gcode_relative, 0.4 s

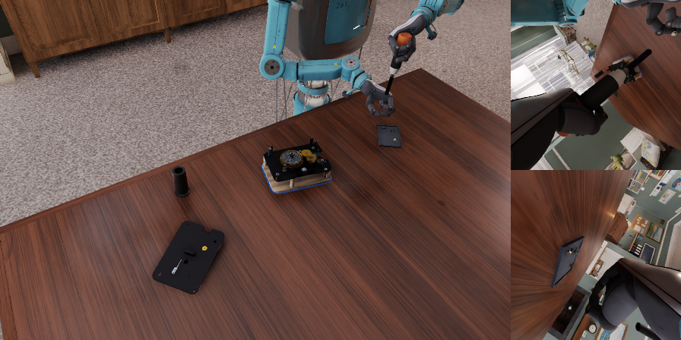R 499 -128 849, 77 -57 -28, 59 80 -1, 0, tips 18 38 106, 19 52 108, 6 45 63. L 540 -159 1100, 79 -56 -26, 61 77 20, 0, tips 36 -64 102, 19 -34 74, 5 -34 72. Base. Camera 1168 -1084 1698, -58 38 -72, 54 84 0

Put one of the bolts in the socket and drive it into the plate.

T1 G91 G1 X-1.6 Y-0.2 Z2.3 A-1.2 B-3.1 C-0.5 S0.0
T2 G91 G1 X0.2 Y-1.8 Z0.0
